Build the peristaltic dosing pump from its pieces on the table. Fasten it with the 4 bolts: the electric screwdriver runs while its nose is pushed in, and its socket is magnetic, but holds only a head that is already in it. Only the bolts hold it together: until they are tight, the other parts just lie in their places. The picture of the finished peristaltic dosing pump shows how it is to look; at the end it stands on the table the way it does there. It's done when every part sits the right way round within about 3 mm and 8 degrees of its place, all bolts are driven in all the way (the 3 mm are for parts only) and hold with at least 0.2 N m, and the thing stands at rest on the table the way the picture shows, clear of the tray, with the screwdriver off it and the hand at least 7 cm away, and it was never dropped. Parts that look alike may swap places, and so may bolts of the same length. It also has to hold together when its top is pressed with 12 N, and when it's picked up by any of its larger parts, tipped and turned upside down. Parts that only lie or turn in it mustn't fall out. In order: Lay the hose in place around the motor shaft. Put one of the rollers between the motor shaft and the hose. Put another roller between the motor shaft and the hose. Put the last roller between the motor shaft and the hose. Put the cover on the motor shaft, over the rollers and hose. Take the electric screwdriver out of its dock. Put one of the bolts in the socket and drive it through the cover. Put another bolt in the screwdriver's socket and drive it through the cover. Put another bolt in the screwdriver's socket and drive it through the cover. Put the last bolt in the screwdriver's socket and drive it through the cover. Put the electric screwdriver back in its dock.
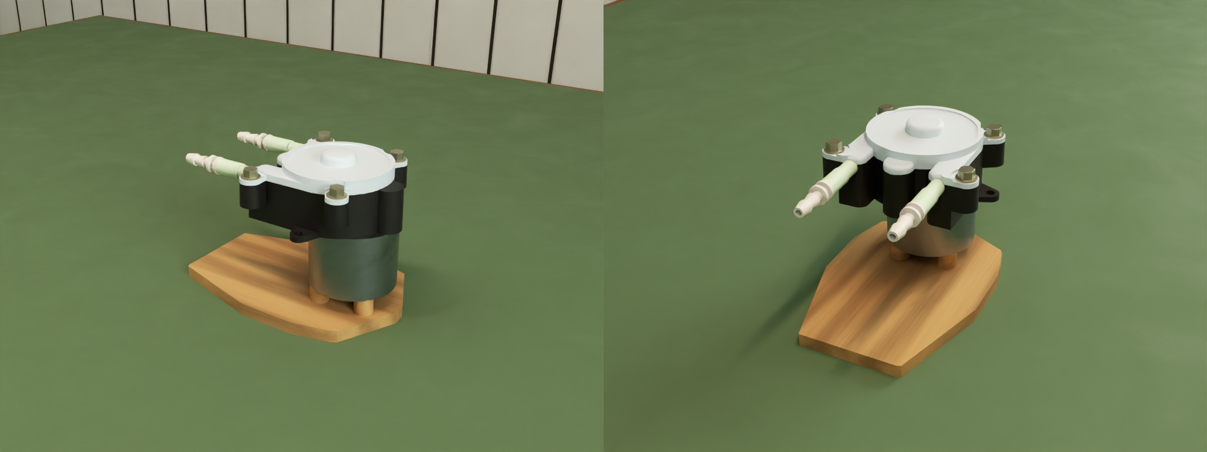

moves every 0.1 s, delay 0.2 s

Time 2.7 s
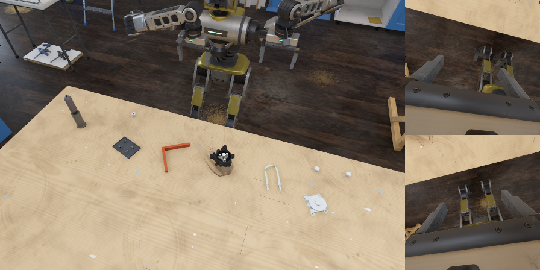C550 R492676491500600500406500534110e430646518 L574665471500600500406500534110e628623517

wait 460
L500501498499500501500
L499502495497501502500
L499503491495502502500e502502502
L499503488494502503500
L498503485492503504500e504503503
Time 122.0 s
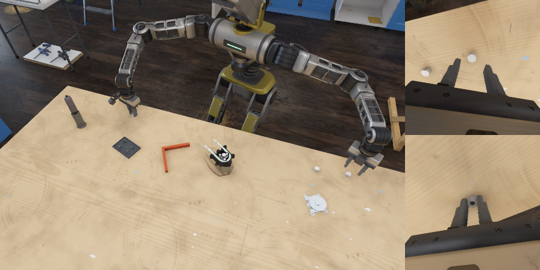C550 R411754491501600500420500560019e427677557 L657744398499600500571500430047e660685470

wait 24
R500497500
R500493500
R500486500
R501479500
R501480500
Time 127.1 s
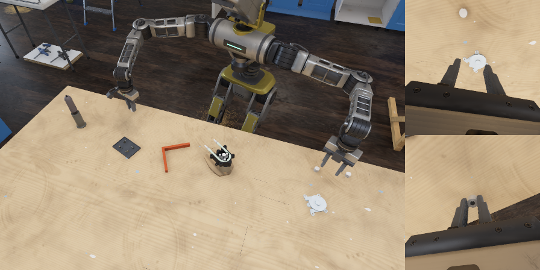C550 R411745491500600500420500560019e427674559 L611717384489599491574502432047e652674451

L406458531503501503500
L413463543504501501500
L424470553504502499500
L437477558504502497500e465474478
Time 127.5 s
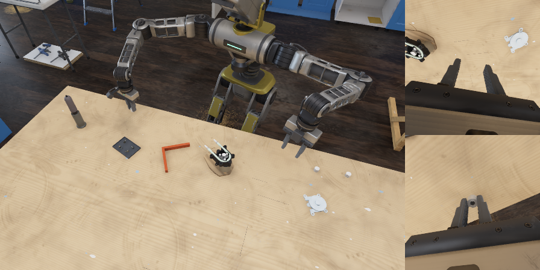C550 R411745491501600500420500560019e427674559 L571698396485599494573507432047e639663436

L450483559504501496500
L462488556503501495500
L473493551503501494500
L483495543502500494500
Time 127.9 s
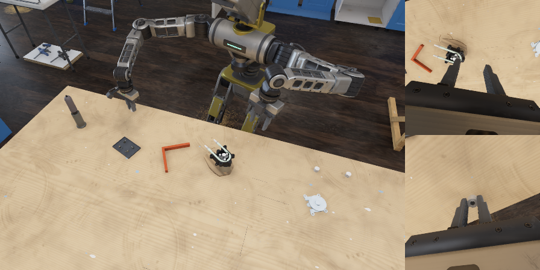C550 R411745491501600500420500560019e427674559 L551691418491600498572506431047e627655429

L489497534501500496500
L494498524501500497500e486496495
L497500513501500498500
L499500504
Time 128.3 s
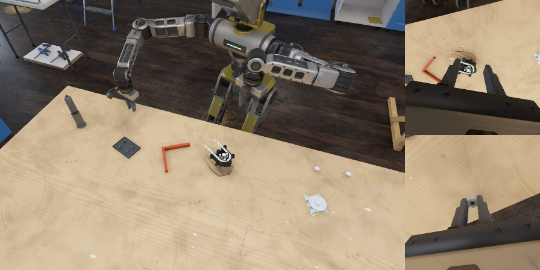C550 R411745491501600500420500560019e427674559 L544689435498600500572501430047e616648426

L500500501
hold
hold
hold
hold
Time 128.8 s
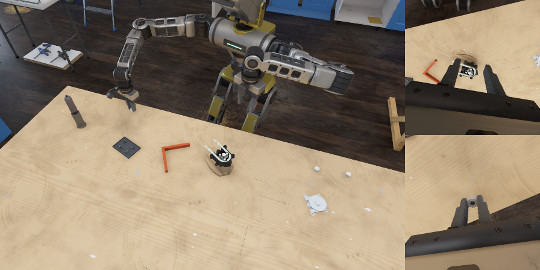C550 R411745491501600500420500560019e427674559 L543689437500600501572501430047e613648425

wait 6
L501501499
L503503498
L511508496
L520514493
L529519490
L535521487
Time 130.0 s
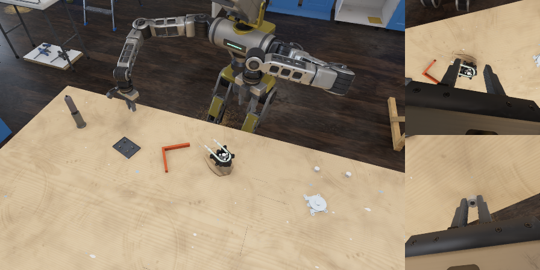C550 R411745491501600500420500560019e427674559 L546691436500600500572501430047e618651426

L540523486
L543525486
L543527486
L542527486
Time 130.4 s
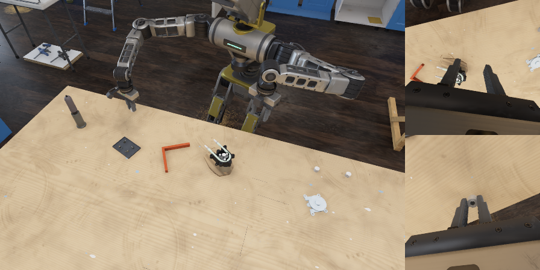C550 R411745491501600500420500560019e427674559 L562701430499600501572501430047e635661434

L540526486
L539526486
L540525486
L542524487e521516533
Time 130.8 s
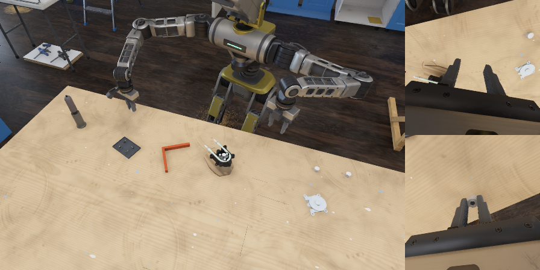C550 R411745491501600500420500560019e427674559 L580712424499600501572501430047e649670447

L544522487
L545521487
L546519487e513510530
L546516486
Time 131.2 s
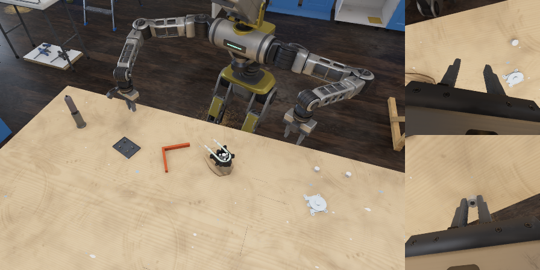C550 R411745491501600500420500560019e427674559 L595721419499600501572501430047e656675458

L545514484499501500500
L545513483e505504516
L546511483
L547509484
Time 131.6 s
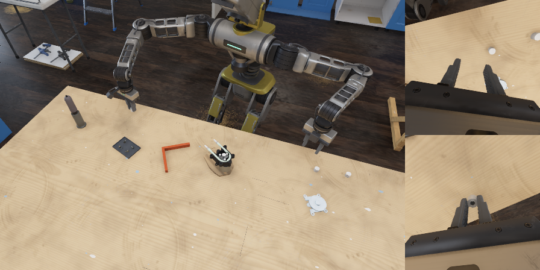C550 R411745491501600500420500560019e427674560 L615729413499600500571501430047e661677469

L548508485e501502507
L549508484
L548508482
L547509482e498500492
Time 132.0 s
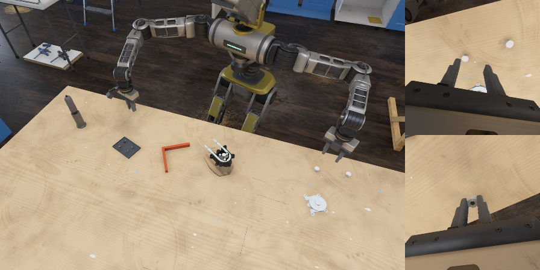C550 R411745491501600500420500560019e427674560 L635733406499600500571501430047e662679473

L538511485
L526516491
L513517496
L503514499
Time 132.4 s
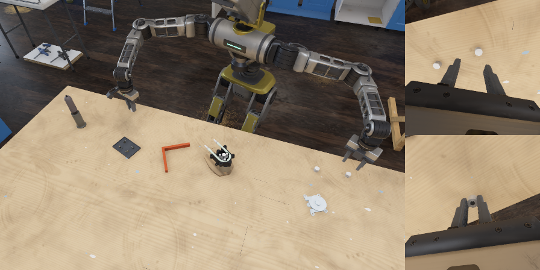C550 R411745491501600500420500560019e427674559 L654737399499600500571501430047e661678471

L499508500
L499503500
hold
hold
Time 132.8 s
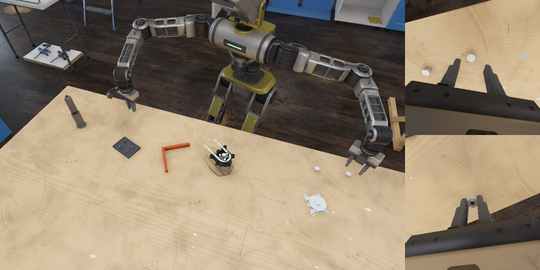C550 R411745491501600500420500560019e427674559 L658743398499600500571500430047e661678470

hold
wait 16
L499503500500500500495
L499508500
L499514501500500500493
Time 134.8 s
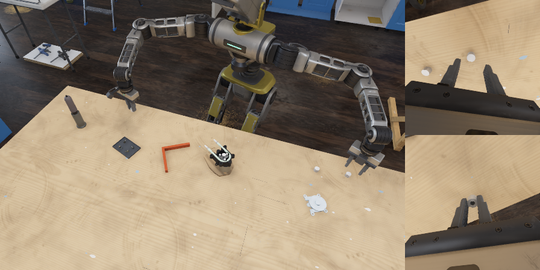C550 R411745491501600500420500560019e427674559 L658743398499600500571500430046e661678470

L499520502e499505499
L499521502500500500497
L499516502
L499510502
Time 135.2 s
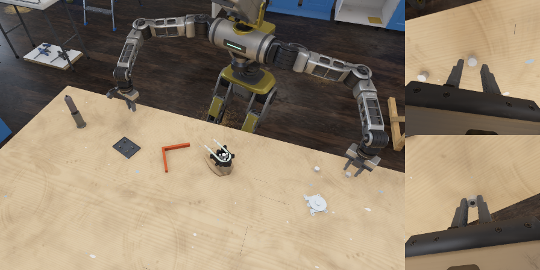C550 R411745491501600500420500560019e427674559 L657751398499600500571500430032e660679469

L500505501
L500502500
hold
hold
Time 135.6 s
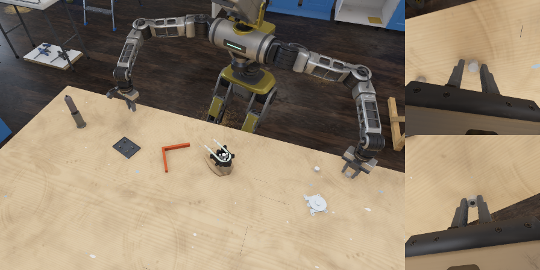C550 R411745491501600500420500560019e427674559 L657754399499600500571500430032e660679468

L500500500500500500479
hold
hold
hold
hold
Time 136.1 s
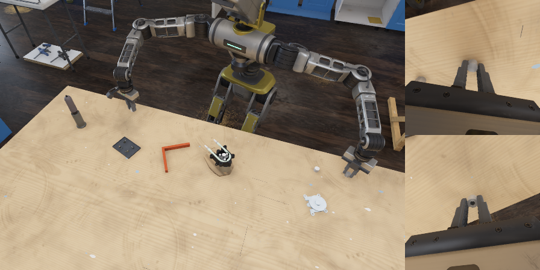C550 R411745491501600500420500560019e427674559 L657754399499600500571500430019e660679468

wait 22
L500497500
L500492500
L500484500
L501479500
L501482500
L500489500
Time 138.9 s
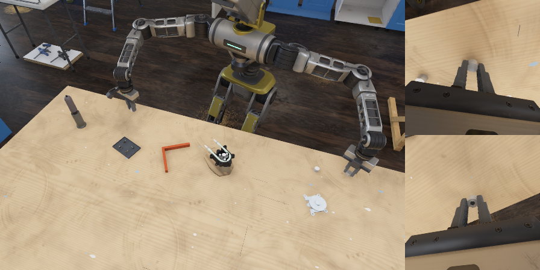C550 R411745491501600500420500560019e427674559 L657750399499600500571500430019e661679469

hold
hold
L500500500
hold
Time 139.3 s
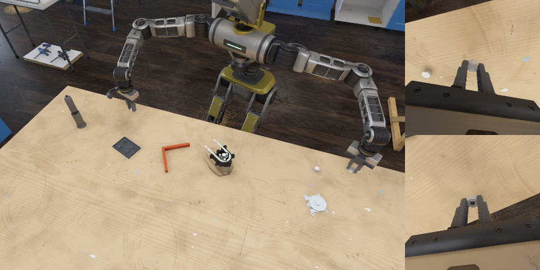C550 R411745491501600500420500560019e427674559 L657745399499600500571500430019e661678470

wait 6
L498499498
L491496495500499500500
L480491490
L468486484e494498483
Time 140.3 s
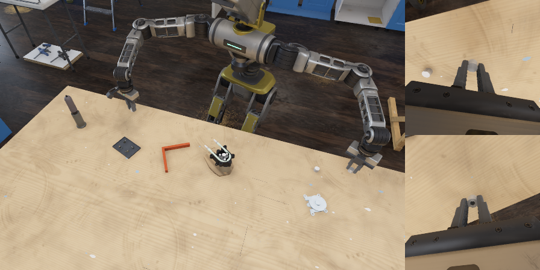C550 R411745491501600500420500560019e427674559 L655744398499600500571500430019e661678469

L455480480500499500500
L443475479
L432469481500499500500
L423465485500499500500
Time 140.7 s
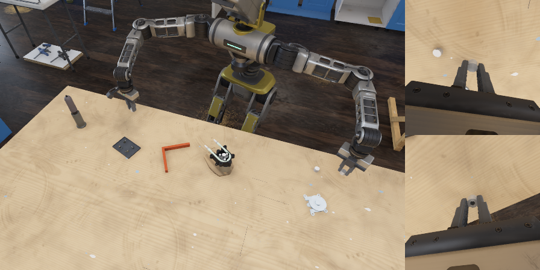C550 R411745491501600500420500560019e427674559 L641738391500600500572500431019e658677463

L416461492
L411458501
L409456512e467480464
L411456525
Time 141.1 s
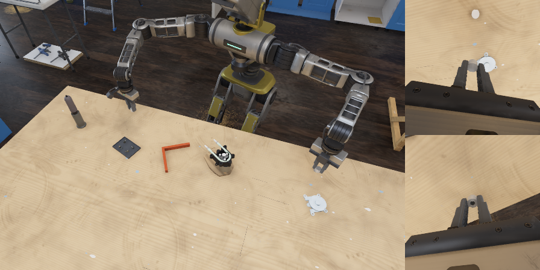C550 R411745491500600500420500560019e427674559 L602720387500600500573500431019e646669444

L415458537e463475471
L422462548501501501500
L433465555
L445471558501501501500
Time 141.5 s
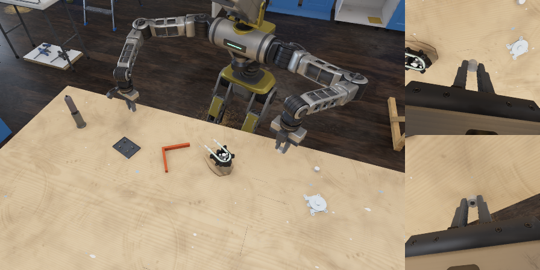C550 R411745491501600500420500560019e427674559 L570704399500600499573499431019e635662433

L458477557
L470483553
L481488545501500500500
L488493535
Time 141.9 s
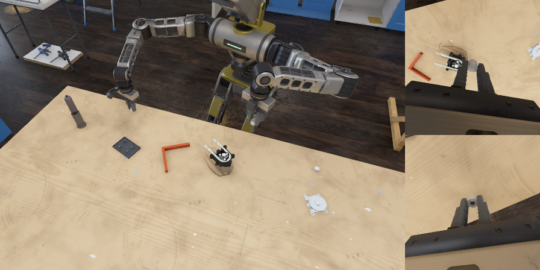C550 R411745491501600500420500560019e427674559 L548692423500600500572500430019e620653426

L493496524
L497498513
L499499505
hold
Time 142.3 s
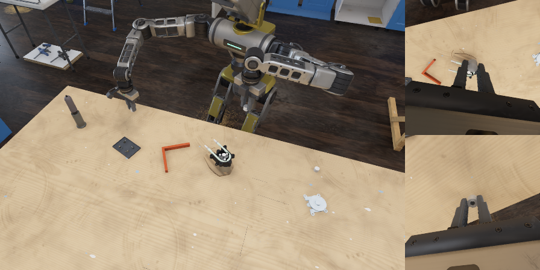C550 R411745491501600500420500560019e427674559 L543689437500600500572500430019e613648425

hold
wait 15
L499502499
L497505496500501500500
L494512490500502500500
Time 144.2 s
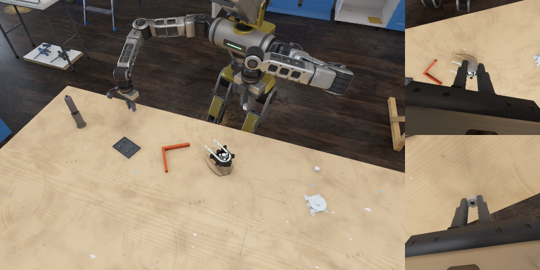C550 R411745491501600500420500560019e427674559 L543689437500600501572500430019e613648425

L491519484500502500500
L486528479499503500500
L482534476499504500500
L480536473500504501500e485511493
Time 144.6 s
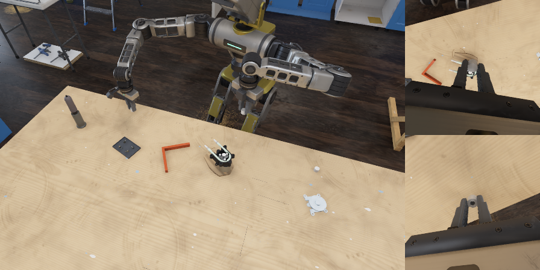C550 R411745491501600500420500560019e427674559 L540695432500600501570500428019e610651423

L479537472500504501500
L480537472499504501500
L482537474499504500500
L485535480499504500500
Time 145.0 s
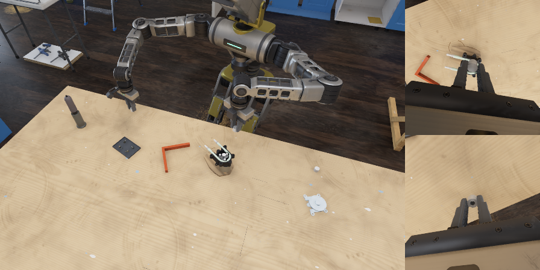C550 R411745491500600500420500560019e427674559 L532711421500600501565501424019e603657420

L489532487499503501500
L494524493
L498514497
L499506500
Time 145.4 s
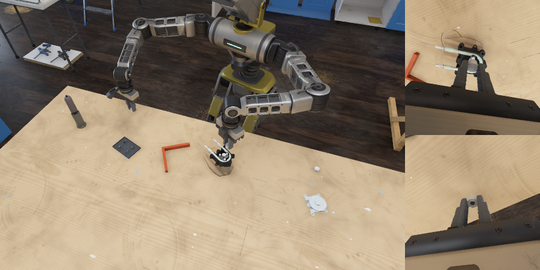C550 R411745491501600500420500560019e427674559 L526724414500600500562500421019e598662419

hold
L500500500
hold
hold
